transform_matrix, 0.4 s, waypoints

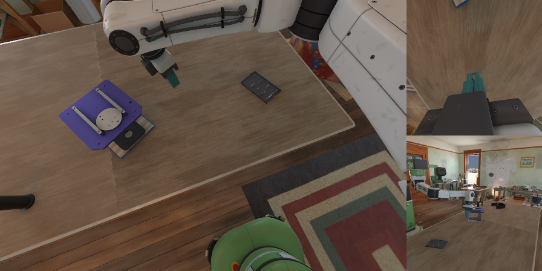R 852 149 132, -1 -22 -97, 95 29 -8, 6. Base. Head -20 68. Camera 495 176 518, 34 -13 -93, -34 -94 0
matrix: -0.301 0.954 -0.014 0.852 0.930 0.290 -0.223 0.149 -0.209 -0.081 -0.975 0.132; gripper: 0.006
base: 0.000 0.000 0.000
head: -0.350 1.195

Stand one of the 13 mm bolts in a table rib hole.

matrix: -0.230 0.947 -0.225 0.854 0.954 0.266 0.142 0.302 0.194 -0.182 -0.964 0.167; gripper: 0.000
head: -0.352 1.194
